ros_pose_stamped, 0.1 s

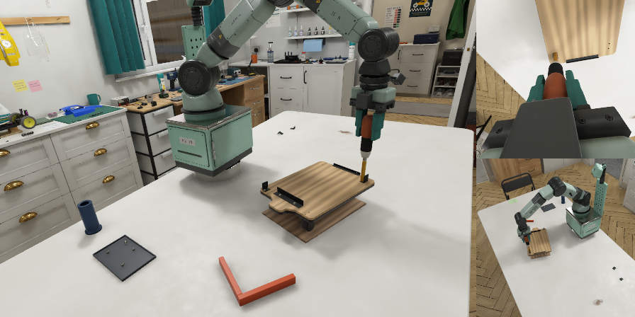R 544 22 232, -1 0 -100, -95 30 1, 34. Camera 717 -763 517, -57 71 -41, 80 59 -8
pose: {position: {x: 0.5443, y: 0.0222, z: 0.2324}, orientation: {x: 0.591, y: -0.807, z: -0.004, w: 0.002}}
gripper: {position: 0.0343}

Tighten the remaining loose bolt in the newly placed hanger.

pose: {position: {x: 0.5442, y: 0.0222, z: 0.2286}, orientation: {x: 0.591, y: -0.807, z: -0.003, w: 0.000}}
gripper: {position: 0.0244}
